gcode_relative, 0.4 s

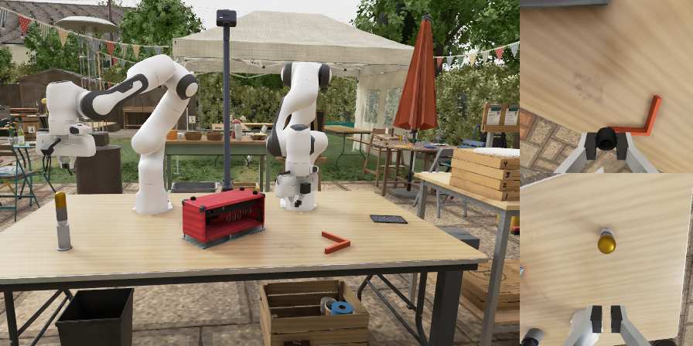R 450 -581 1051, 0 0 -100, -24 -97 0, 9. L 511 233 917, 0 0 -100, -57 82 0, 20. Camera 1767 -81 1281, -97 14 -19, 13 99 2

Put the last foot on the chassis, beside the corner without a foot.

T1 G91 G1 X0.0 Y0.0 Z0.0 A0.0 B0.0 C0.0 S9.6
T2 G91 G1 X-2.2 Y-88.3 Z20.0 A0.0 B-0.2 C-27.1 S17.0
